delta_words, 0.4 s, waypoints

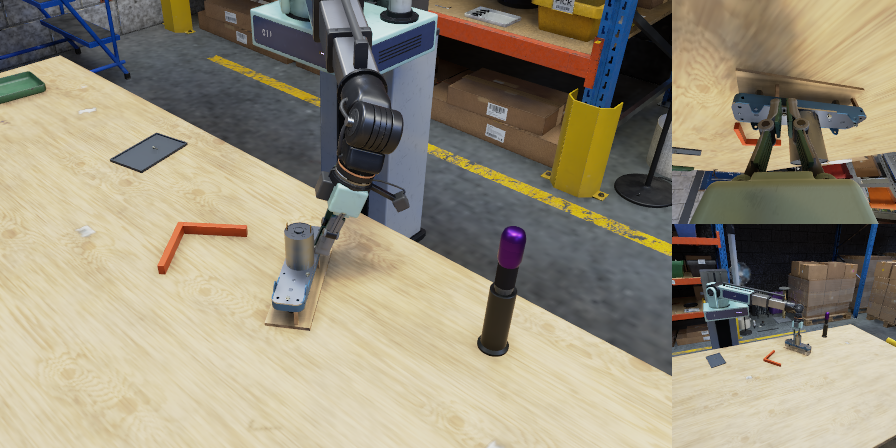R -20 688 905, -35 94 -4, 9 -1 -100, 6. Base. Camera 753, 0 58 81, 100 0 0

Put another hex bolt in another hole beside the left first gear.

R right 7 down 1 tipaway 0 close 6 B500500500
